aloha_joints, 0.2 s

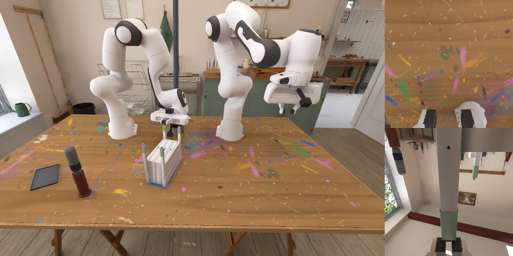R joints 60 19 26 145 -84 107 -16, 300 -30 211, 95 -28 12, 28 96 0, 6. L joints -44 -30 23 146 13 62 -30, 430 491 330, 1 0 -100, 0 -100 0, 27. Camera 1107 108 591, -89 0 -45, -1 100 1
[-0.767, -0.517, 0.396, 2.554, 0.227, 1.077, -0.527, 0.34, 1.044, 0.336, 0.454, 2.532, -1.468, 1.876, -0.281, 0.08]

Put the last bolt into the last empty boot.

[-0.767, -0.517, 0.396, 2.554, 0.227, 1.077, -0.528, 0.34, 1.044, 0.335, 0.454, 2.532, -1.468, 1.875, -0.281, 0.26]
